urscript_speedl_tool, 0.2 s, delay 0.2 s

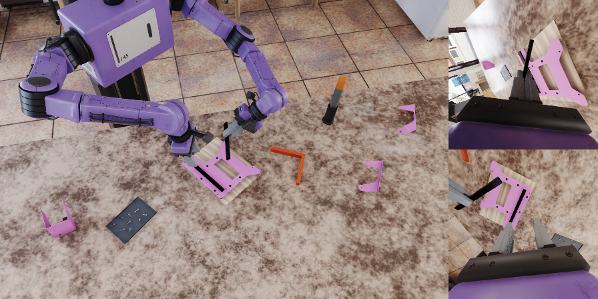R -98 956 643, 21 98 4, -15 7 -99, 42. L 11 1031 786, -72 67 -18, 70 71 -13, 6. Base. Camera 1932, 0 82 57, 100 0 0

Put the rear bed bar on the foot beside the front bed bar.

speedl(in_tool([0.076, -0.123, 0.109, 0.30, 0.08, 1.15]), a=5) # right
rq_move(141) # right
speedl(in_tool([-0.039, 0.076, 0.057, 0.31, -0.34, -0.50]), a=5) # left
rq_move(255) # left
set_base([0.000, 0.000, 0.00])
